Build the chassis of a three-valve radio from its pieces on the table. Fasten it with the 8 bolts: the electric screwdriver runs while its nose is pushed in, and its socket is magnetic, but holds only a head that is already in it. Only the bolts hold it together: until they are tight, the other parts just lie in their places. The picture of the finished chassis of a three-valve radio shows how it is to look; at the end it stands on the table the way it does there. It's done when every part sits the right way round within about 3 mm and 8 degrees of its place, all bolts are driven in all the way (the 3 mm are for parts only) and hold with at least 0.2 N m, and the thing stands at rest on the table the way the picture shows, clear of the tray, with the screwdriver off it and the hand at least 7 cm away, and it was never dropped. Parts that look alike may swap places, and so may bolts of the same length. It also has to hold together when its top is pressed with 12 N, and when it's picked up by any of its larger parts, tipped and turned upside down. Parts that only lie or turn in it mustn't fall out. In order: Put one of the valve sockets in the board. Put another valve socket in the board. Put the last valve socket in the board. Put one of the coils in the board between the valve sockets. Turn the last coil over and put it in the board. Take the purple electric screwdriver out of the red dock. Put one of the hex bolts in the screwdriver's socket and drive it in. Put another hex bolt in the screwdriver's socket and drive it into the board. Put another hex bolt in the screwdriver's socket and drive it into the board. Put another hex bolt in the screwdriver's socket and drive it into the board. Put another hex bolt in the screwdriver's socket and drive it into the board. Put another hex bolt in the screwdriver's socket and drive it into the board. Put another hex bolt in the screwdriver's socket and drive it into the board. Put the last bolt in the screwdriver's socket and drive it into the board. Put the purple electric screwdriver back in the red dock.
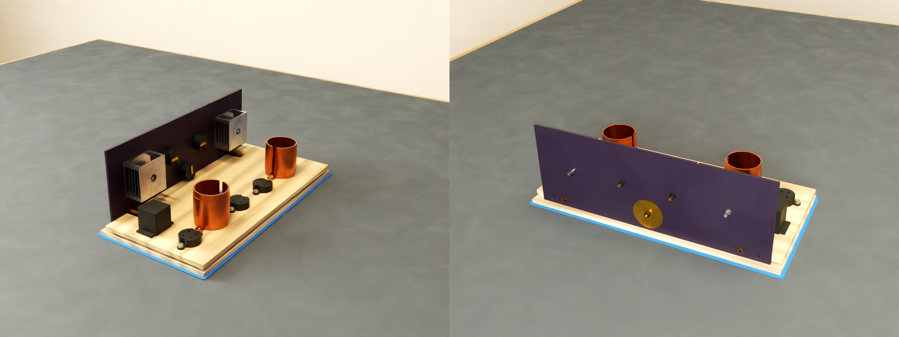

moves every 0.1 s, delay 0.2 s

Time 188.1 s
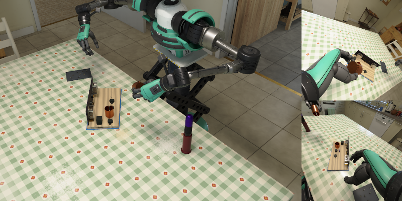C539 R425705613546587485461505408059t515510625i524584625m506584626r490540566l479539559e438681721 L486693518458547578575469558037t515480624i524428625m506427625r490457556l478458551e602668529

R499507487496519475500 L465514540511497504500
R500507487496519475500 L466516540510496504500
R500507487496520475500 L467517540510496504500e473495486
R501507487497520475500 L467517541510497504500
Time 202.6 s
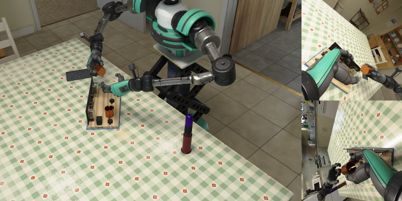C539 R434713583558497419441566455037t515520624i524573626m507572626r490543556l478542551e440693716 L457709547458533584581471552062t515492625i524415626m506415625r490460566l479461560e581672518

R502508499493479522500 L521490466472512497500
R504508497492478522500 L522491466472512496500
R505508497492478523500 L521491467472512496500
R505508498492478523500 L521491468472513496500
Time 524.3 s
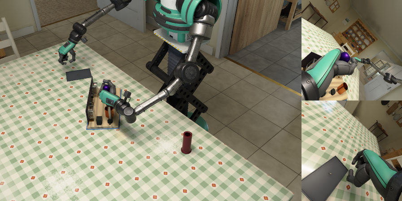C539 R379744640495600495410493457008t517531606i518563608m507544574r490540566l479539560e453682720 L450712549494492599599513507000t535436602i520462569m505464569r491468565l478470562e543696547

R507505497496534503500
R508506497496533503500
R508505497497533503500
R508505497497533502500 Ll500490488
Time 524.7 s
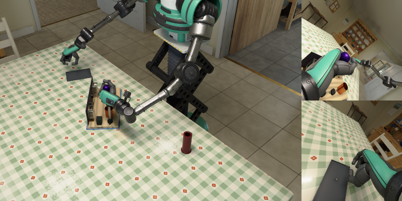C539 R381746639488599492401488498008t517530606i518563608m507544574r490540566l479539560e459692714 L450712549494492599599513507000t535436602i520463569m505464569r491468564l478470562e543696547

R508505497497533502500e507519467
R508506496497533503500
R508506496497533503500 Ll500491487
R508506496497533502500
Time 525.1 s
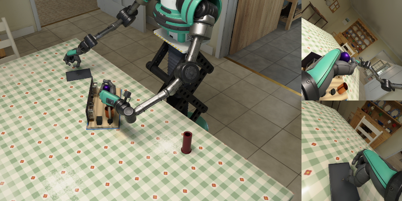C539 R384748638481598494411486544008t517530606i518563608m507544574r490540566l479539560e463701702 L450712549494492599599513507000t535436602i520462569m505464569r491468564l478470562e543696547

R508506497497533502500
R508506496497533502500e500505461
R508506496496533502500
R508505496496532502500
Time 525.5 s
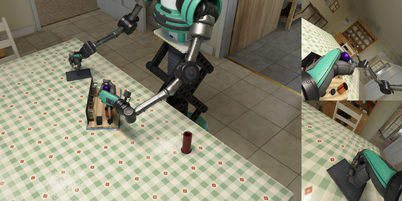C539 R387750637475597499442486581008t517530606i518563608m507544574r490540566l479539560e465705686 L450712549494492599599513507000t535436602i520462569m505464569r491468564l478470562e543696547

R508505496496532502500 Lm501493489
R508505496497533502500 Lr498490491
R508505496497533502500
R507504496496531502500 Lm500493489
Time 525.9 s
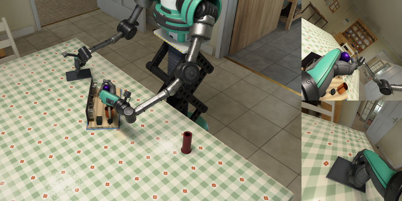C539 R391752636473596506492491599008t517530606i518563608m507544574r490540566l479539560e465704670 L450712549494492599599513507000t535436602i520462569m506464569r491468564l478470562e543696547

R506504497496530502500 Li502492486
R506504497497527502500
R505504497497524502500
R504503498498520501500
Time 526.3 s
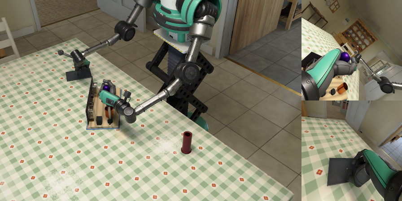C539 R393754635473596512533497594008t517530606i518563608m507544574r490540566l479539560e462698657 L450712549494492599599513507000t535436602i520463569m506464569r491468564l478470562e543696547

R503505499498515501500 Lr499490490
R502509499499509501500
R501510500499504500500
R500505500 Li501492486
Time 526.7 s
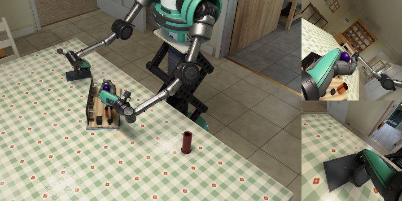C539 R395757634474595516551500586008t517530606i518563608m507544574r490540566l479539560e460693652 L450712549494492599599513507000t535436602i520463569m506464569r491469564l478470562e543696547

hold
R500500500500500500500
Lm499493489
R500500500 Ll499491486
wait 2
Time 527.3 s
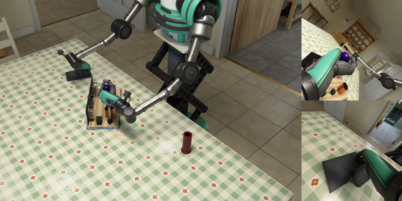C539 R395758634475596515551500586008t517530606i518563608m507544574r490540566l479539560e459693652 L450712549494492599599513507000t535436602i520463569m505464569r491469564l479470562e543696547

Lm500493489r499490491
Li500492486
Ll500491487
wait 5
Li501492485
hold
Ll501491486
hold
hold
hold
Lr498490491
R499500501t500503500i500497500
R495502503i500497499r500500499l500500499 Ll500491487
R493504504t501508497i501493497m500500497r500500497l500500498
R493505503t501512494i502489494l501500497 Li502492486m501493489
R495504502t502514493i503488493m500500497r500500497
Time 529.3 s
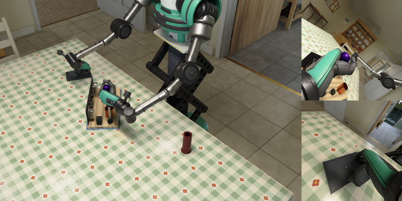C539 R393759635475596515551500586003t518534605i518560607m507544573r490540565l478539559e458691652 L450712549494492599599513507000t535436602i520463569m505464569r491469564l479470562e543696547

Rt501509496i501492496m500500497r500500497l501501497
Rt499493504i498507505m499500503r500500502l500500502 Li501492486m500493489
Rt499492504i498507505r500500502l500500502
Rm500499503l500499502 Lr499490491
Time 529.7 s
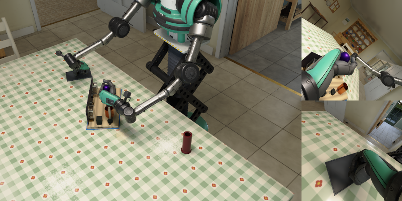C539 R392760636475596515551500586000t518539604i519556605m506544572r490540563l479539557e456690651 L450712549494492599599513507000t535436602i520463569m506464569r491469564l479470562e543696547

Rm500500501r500500502l500500502
R500502500
R500504500l500500501
R500504499
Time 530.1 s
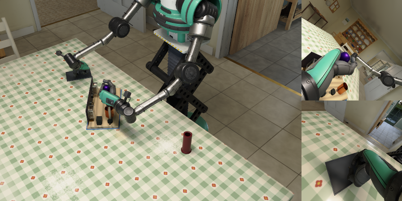C539 R392761636475596515551500586003t517534606i518560608m506543574r490540566l479539559e456690651 L450712549494492599599513507000t535436602i520463569m506464569r491469564l479470562e543696547

R500504499
hold
R500500500 Lm499493489
Ri499500500 L499499500499500500500
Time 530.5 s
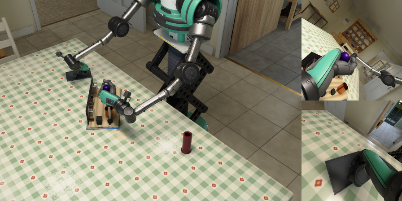C539 R392762636475596515551500586003t518534606i519560608m506544574r490540566l479539560e456688650 L451712549494492599599513507000t535436602i520463569m506464569r491469564l479470562e543696547

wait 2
Rt500499501 Lm500493489
hold
Rt500503500i500496500
Rt500504500i501495500
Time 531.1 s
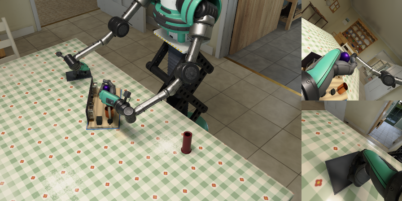C539 R392762635475596515551500586003t518534606i518560608m506544574r490540566l479539560e456689650 L450712549494492599599513507000t535436602i520463569m505464569r491469564l478470562e544696547

Lr499489492
Ri501495500 Li500492486
Rt500501500i500495500
Rt500501500 Lr499490491
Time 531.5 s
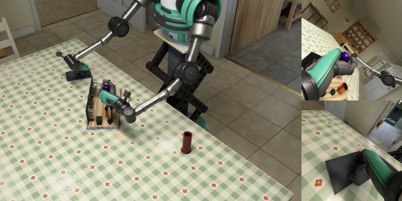C539 R392762635475596515551500586000t518538606i519555608m506544574r490540566l479539560e456689650 L450712549494492599599513507000t535436602i520463569m505464569r491468564l478470562e544696547

Rt500503500 Li501492486
hold
Rt500501500
Rt500501499i501497498m500500499r500500499l500500499
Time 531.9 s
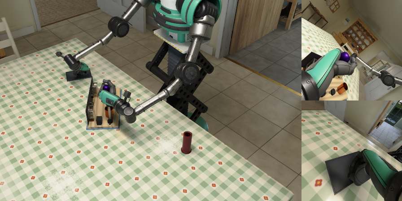C539 R392761635475596515551500586000t518539606i519552608m506543574r490540566l479539560e456689650 L450712549494492599599513507000t535436602i520463569m505464569r491468564l478470562e544696547

R501500501m500500497r500500497l500500498
Rl501500497
Rt500502499m500500497r500500497
Ri500498499m500500497l501501498
